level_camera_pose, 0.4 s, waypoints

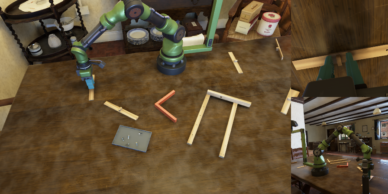R -314 726 750, 1 100 0, -14 0 99, 26. Camera 1508, -3 74 67, 100 4 0
R421682438501600500486500599026

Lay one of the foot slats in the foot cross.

R421683437500600500486500599000
